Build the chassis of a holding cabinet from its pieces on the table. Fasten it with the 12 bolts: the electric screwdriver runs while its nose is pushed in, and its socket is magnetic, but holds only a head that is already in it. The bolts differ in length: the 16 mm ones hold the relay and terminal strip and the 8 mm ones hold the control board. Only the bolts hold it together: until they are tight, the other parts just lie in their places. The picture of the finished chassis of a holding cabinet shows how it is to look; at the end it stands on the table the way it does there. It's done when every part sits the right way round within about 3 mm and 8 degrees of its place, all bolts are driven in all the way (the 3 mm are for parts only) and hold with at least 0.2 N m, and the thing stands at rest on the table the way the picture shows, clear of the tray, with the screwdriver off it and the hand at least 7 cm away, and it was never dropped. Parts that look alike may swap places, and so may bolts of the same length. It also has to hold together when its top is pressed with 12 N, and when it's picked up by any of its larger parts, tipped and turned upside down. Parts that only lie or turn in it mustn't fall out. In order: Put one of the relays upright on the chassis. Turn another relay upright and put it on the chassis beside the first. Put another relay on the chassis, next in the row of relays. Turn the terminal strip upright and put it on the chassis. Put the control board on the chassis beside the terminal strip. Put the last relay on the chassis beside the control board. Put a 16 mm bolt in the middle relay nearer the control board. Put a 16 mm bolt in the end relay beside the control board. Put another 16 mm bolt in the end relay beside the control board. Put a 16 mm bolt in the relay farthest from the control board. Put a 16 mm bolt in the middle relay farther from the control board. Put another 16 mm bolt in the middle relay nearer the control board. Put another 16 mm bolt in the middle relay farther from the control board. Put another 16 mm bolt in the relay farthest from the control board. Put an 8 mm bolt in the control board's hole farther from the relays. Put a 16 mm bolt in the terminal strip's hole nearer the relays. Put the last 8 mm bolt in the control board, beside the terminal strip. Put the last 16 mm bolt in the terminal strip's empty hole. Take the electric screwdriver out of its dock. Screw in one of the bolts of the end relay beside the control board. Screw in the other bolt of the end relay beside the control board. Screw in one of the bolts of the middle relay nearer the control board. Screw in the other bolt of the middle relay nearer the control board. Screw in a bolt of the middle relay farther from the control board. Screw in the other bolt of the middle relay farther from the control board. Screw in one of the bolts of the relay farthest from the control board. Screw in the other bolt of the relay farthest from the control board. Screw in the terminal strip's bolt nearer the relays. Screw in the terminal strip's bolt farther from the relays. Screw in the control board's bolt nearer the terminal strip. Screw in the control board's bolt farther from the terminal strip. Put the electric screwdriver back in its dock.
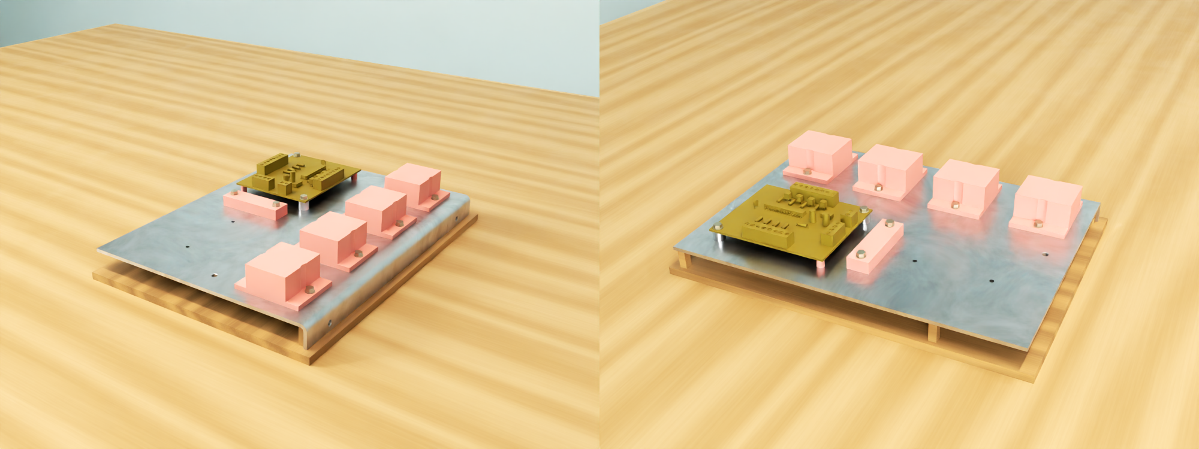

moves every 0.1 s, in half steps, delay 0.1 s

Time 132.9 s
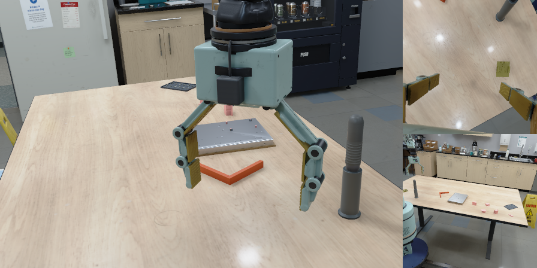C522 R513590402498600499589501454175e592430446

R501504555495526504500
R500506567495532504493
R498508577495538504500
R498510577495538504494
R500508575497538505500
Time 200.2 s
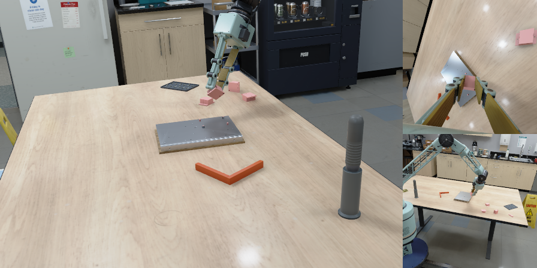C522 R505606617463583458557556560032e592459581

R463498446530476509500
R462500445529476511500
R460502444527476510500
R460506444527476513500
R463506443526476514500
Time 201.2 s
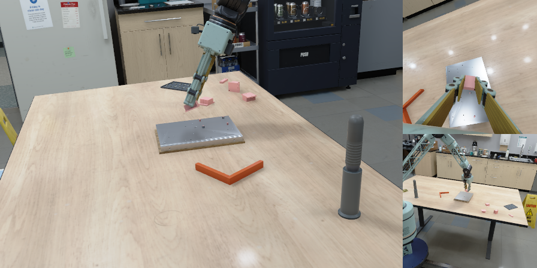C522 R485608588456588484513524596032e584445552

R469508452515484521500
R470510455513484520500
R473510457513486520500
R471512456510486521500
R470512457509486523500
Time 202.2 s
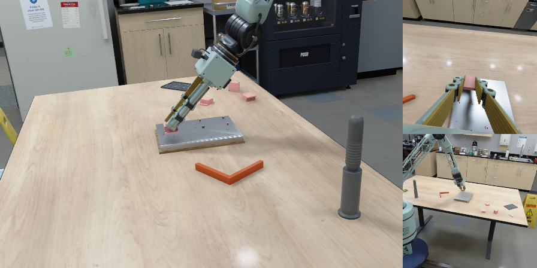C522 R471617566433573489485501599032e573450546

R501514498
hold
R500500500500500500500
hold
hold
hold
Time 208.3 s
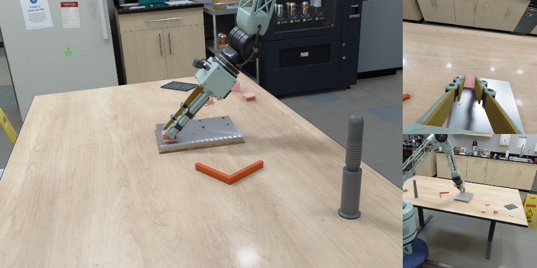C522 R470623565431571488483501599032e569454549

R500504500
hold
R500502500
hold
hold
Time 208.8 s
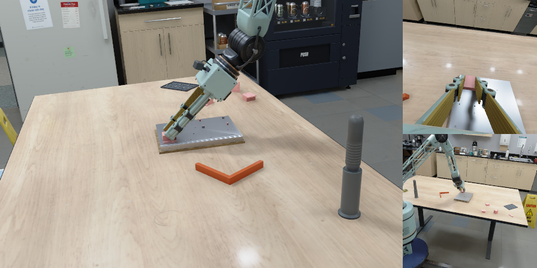C522 R470623565431571488483501599032e568455549

hold
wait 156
R500502500500498500514
R500502500500498500512
hold
hold
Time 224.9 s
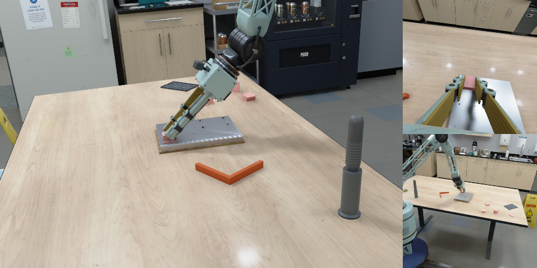C522 R470624565431571487483501598044e568455550

hold
R500492500
R500482500
R504462505500500496500
R509448515500500493505
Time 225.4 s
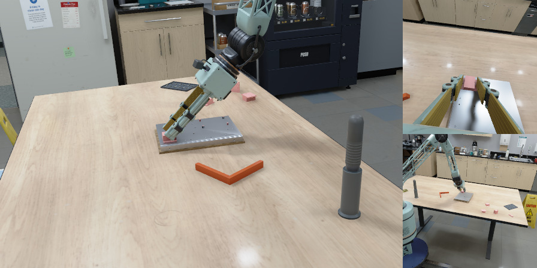C522 R470621565431571487483501598044e570453548

R516454527501498487500
R521474537503496483500
R525488542503496481500
R526488545503498481504
R526490545506498480500
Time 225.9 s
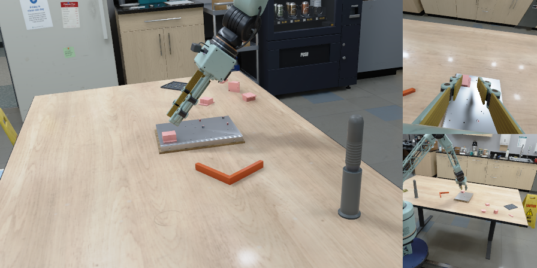C522 R474613572439578487481501598049e577447547

R525492542506498480500
R525492542506498480500
R525492542504496479504
R527492543505496477500
R528494546507498478500
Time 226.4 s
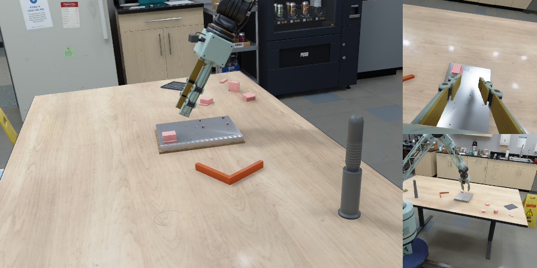C522 R481610583452587489479501598056e581445548

R529494547507498478503
R533494552507496474500
R537494561508496469500
R541494571510496466504
R545498578511494464500
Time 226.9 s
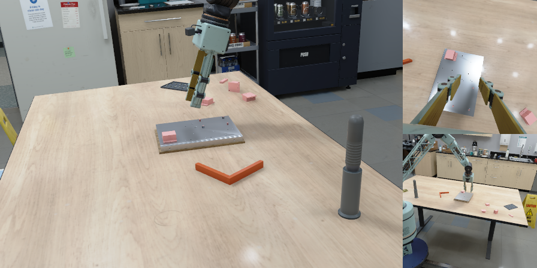C522 R488608597471595492475501597060e582446551

R549498583513494461504
R551502584514494459500
R552506583514494459504
R552510583514494459500
R552512583516494460500
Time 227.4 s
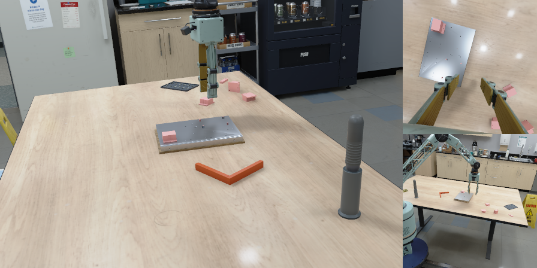C522 R501607617501600499470501596071e576454558

R550514581516492460500
R550518581516492460503
R550522581517494459500
R551526580518494460500
R551528580518492460500
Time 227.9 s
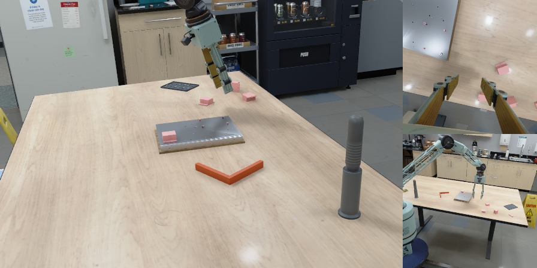C522 R514611639532594510466501594074e566469567

R554530579517490461500
R552532578517492461500
R549532572518492464500
R539538558515492469500
R529538540512494477500
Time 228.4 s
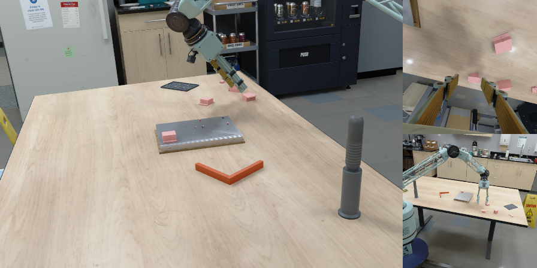C522 R527618660558578523461501592074e556488576

R514536519509496486500
R502528504
R499514497
hold
hold
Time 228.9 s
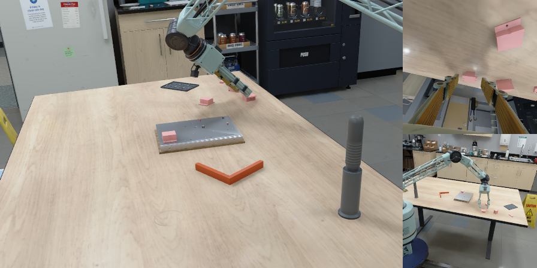C522 R531625665565570529459500591074e552498579

hold
hold
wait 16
R500502500500500500503
R503506502500500500503
R508510505500500500493
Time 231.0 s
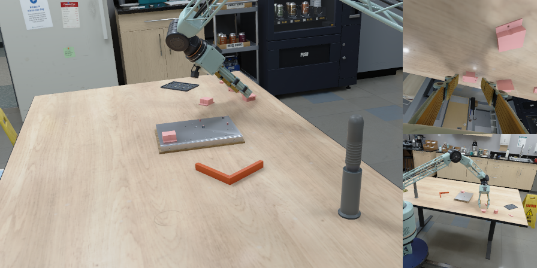C522 R531625665565571529459500591074e552497578

R516518508
R521522508
R521522508
R515514507
R507508504500500500500
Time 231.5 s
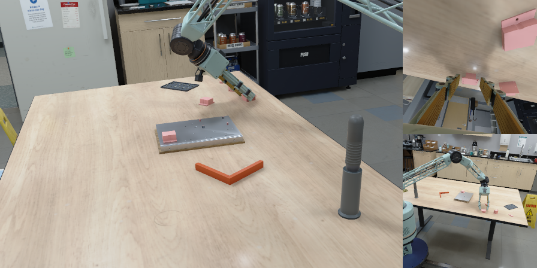C522 R535629667565570529459500591067e553499580

hold
R500500500500500500460
R500498500500500500460
R500500500500500500460
hold
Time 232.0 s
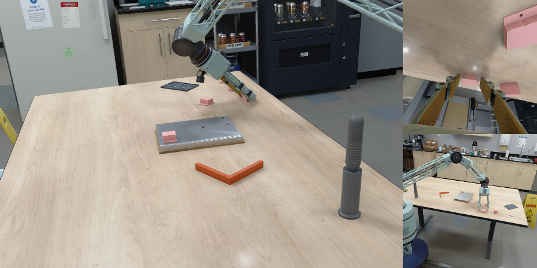C522 R535630667565570529459500591067e553499581

R500500500500500500460
R500500500500500500490
R500500500500500500490
R500500500500500500490
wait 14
R500498500
R500490500
R500482500499500502500
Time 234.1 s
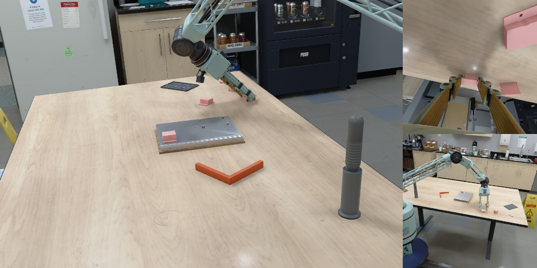C522 R535630667565570529459500591052e553499581

R502476501495500508500
R503476502492500516500
R506480502487502525500
R506488502484502533500
R507494504482502536500
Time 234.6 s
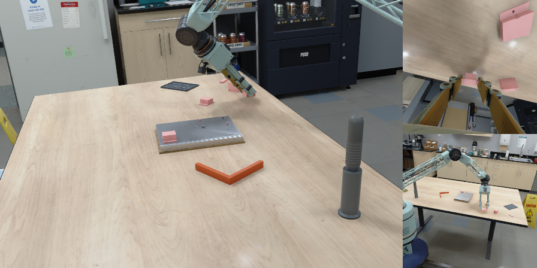C522 R536625667558577526458500591052e559490581

R507494504483500539500
R507494504483500539500
R508492503480502539500
R507494504480502539500
R510496504481502538500
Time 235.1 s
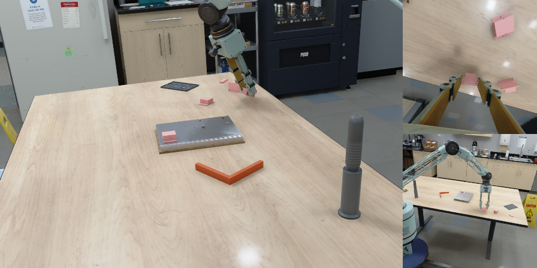C522 R538623668530595513459501591052e579473586

R507498504483500539500
R507498504483500539500
R508496505483500539500
R510496504483502539500
R510500504480502539500
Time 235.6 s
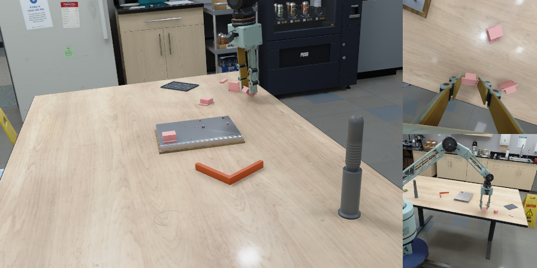C522 R539623669503600501458501591052e592467591

R508500505480500539500
R508500505483500539500
R510500504483500539500
R510500504483500539500
R508502505483500539500
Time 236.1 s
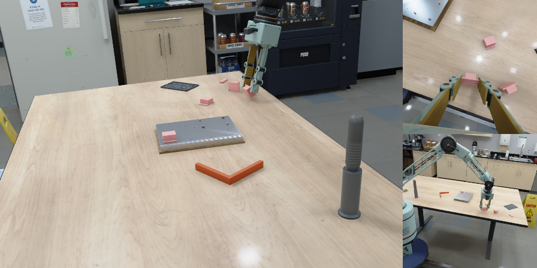C522 R542623670473595487459501591052e607467600

R507504504481502538500
R507504504483502539500
R507504504484500537500
R506508502486500534500
R503520502489500524500
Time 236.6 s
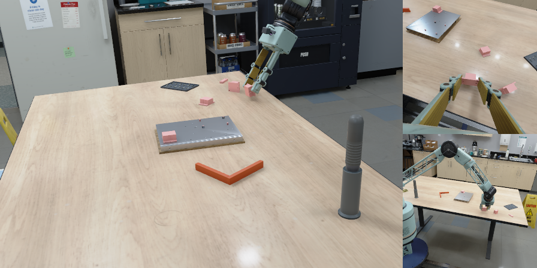C522 R544624671444579474459501591052e621476613

R502528501493500515500
R500526500496500507500
R501518498
hold
hold
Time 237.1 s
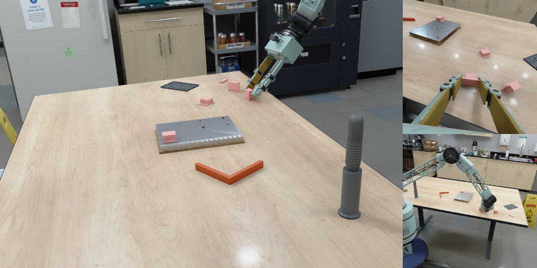C522 R544628671437572470458501591052e623482618

hold
hold
hold
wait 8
R500504500501500498515
R500504500501500498514
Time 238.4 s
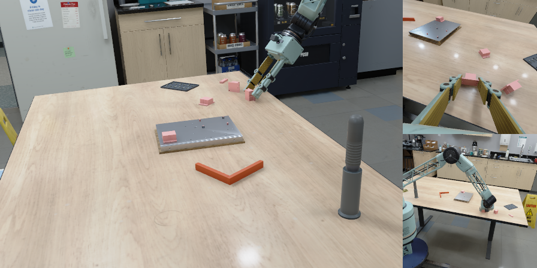C522 R544628671437572470458501591052e623482618

hold
hold
R500494500
R500486500
R498482499503500495500
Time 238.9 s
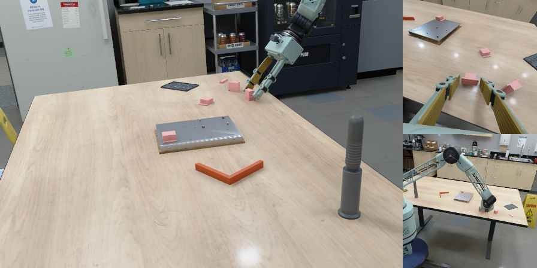C522 R544628671437572471459501591066e623482618

R497484498506500487500
R492490495509500478503
R490494494512500470500
R487494494515500465497
R486494496516498463500
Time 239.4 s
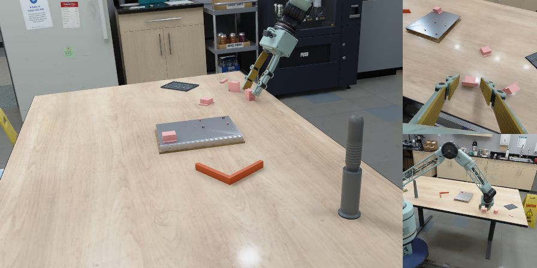C522 R543625670449583476459501591069e619475611

R486494496517498461493
R487498494517500461500
R485496493517500461500
R485496493518500460500
R484496495518498460500
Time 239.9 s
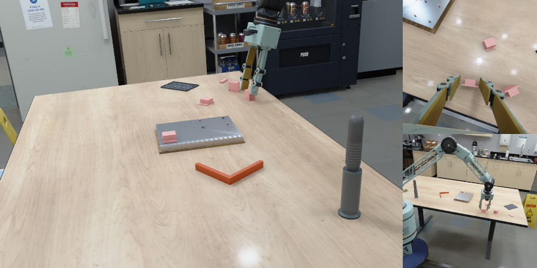C522 R539624669476596487459502591062e606468600

R484498495520498461500
R486498496519500462497
R484500495519500462500
R485500493518500460496
R485502493518498460500
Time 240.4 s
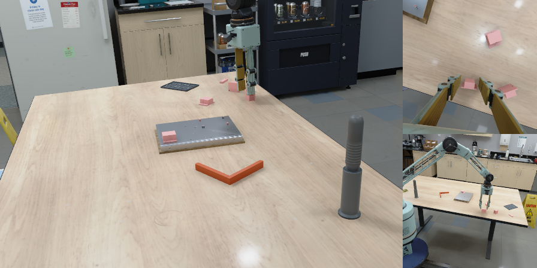C522 R536623667507600502459501591059e590468590

R485500493518498460500
R486502496519500462500
R485504493519500462500
R487502494518500460500
R486504496518498460497
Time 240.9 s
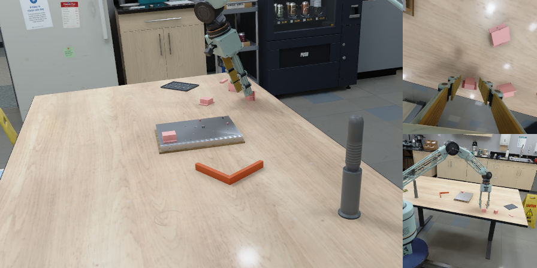C522 R532624666537592515459501591058e572478583

R488504497520498461500
R489504495518498464507
R490504494515500469500
R493504496513500475500
R494502498509500482500
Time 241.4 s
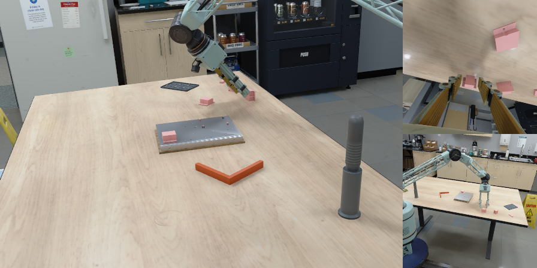C522 R530624664560575526460501591055e556493579

R497502498505498489500
hold
R501500498502500497503
R500502500501500498503
R500502500500500500496
